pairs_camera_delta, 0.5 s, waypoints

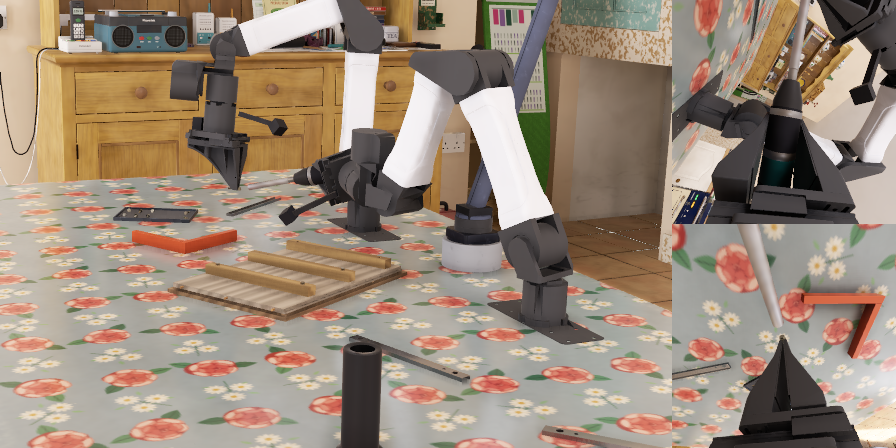R -184 -74 2011, -10 98 15, -40 10 -91, 1. L -29 -88 1941, -22 -25 94, -29 -91 -31, 34. Camera 473, 2 -97 -22

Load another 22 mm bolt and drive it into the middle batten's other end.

R: position x=+6 y=+1 z=-4 grip=-1 | L: position x=+0 y=-1 z=+0 rotation rx=+0.2 ry=+0.4 rz=+0.1 grip=-10
